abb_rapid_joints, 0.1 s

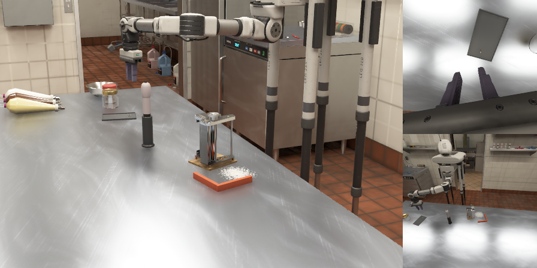R joints -19 96 94 90 85 86 93, 746 -239 180, 1 1 -100, 29 -96 0, 31. Torso joints 668. Base. Camera 1281 1997 648, -34 -89 -30, -93 36 -1
MoveAbsJ [-19.4,96.2,94.1,90.3,84.5,86.2,92.7], vmax, fine, tool0;
g_MoveTo 30.9;
Set_torso [668.3];
Set_base [0.0,0.0,0.0];

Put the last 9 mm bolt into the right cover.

MoveAbsJ [-16.9,92.4,97.5,88.3,87.8,82.9,96.2], vmax, fine, tool0;
g_MoveTo 26.9;
